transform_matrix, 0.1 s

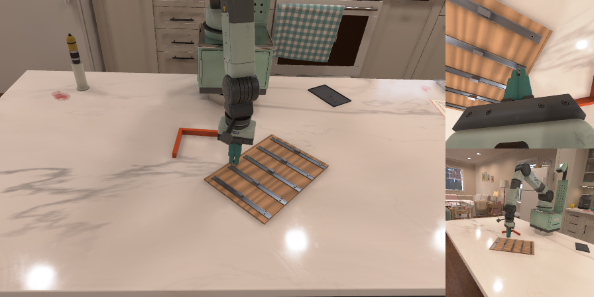R 441 -13 42, 0 0 -100, -21 -98 0, 4. Camera 1155 -93 649, -78 5 -62, 3 100 4
matrix: 0.978 -0.209 0.001 0.441 -0.209 -0.978 -0.003 -0.013 0.002 0.003 -1.000 0.042; gripper: 0.004

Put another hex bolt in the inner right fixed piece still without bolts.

matrix: 0.978 -0.209 0.002 0.442 -0.209 -0.978 -0.003 -0.013 0.002 0.002 -1.000 0.041; gripper: 0.000
